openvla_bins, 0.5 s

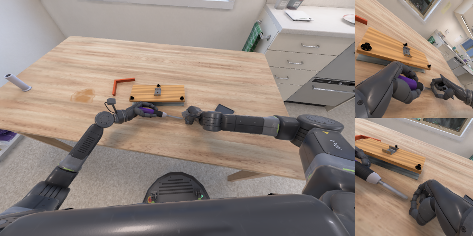R 47 10 655, -38 47 80, 3 -85 52, 0, tips 18 39 106, 20 52 108, 6 44 66, -10 41 59, -21 41 54. L -114 -29 605, 95 24 21, -4 73 -69, 22, tips 14 -27 124, 23 -62 125, 6 -66 125, -11 -43 57, -22 -41 51. Base. Head -3 53. Camera 558, 1 -53 -85

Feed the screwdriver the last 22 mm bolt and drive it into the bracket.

128 128 129 128 128 128 0 128 128 128 128 128 128 128 128 128 128 128 128 128 128 128 129 129 129 129 129 128 19 128 128 128 128 128 128 128 128 128 128 128 128 128 128 128 128 128 128 128 128
